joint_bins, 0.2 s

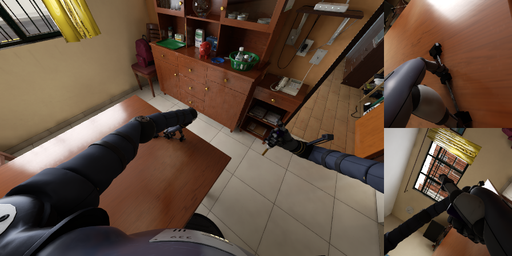R joints 68 53 -115 64 30 92 139, 471 -252 272, -55 79 28, 83 54 12, 0, tips 68 94 79, 21 33 74, 6 28 61, -11 26 55, -27 35 64. L joints 67 4 -103 33 64 -92 123, 593 201 17, -21 -2 -98, -1 -100 2, 96, tips 15 13 122, 23 -105 124, 5 -106 126, -10 -43 56, -22 -42 51. Torso joints 749. Base. Head 9 50. Camera 127 12 696, 63 10 -77, 16 -99 0

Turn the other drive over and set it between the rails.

128 128 128 128 128 128 128 0 128 128 128 128 128 128 128 128 128 128 128 128 128 128 128 131 131 129 134 128 125 129 255 128 128 128 128 128 128 128 128 128 128 128 128 128 128 128 128 128 128 128 128 128
